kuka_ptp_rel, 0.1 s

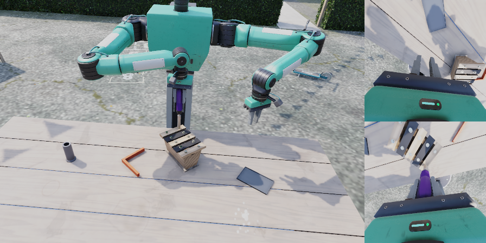R joints 83 15 -84 118 -95 96 106, 405 34 1049, 0 1 -100, -8 -100 -1, 29. L joints 103 71 -112 119 -91 79 -103, 481 372 1013, -1 0 -100, 50 -86 0, 22. Torso joints 706. Base. Camera 1412 95 1659, -81 -4 -59, -7 100 4

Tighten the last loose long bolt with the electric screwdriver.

R: GRIP(0.4)
L: PTP_REL {A1 0.01, A2 0.04, A3 0.00, A4 0.05, A5 -0.01, A6 0.01, A7 0.01}
L: GRIP(22.9)
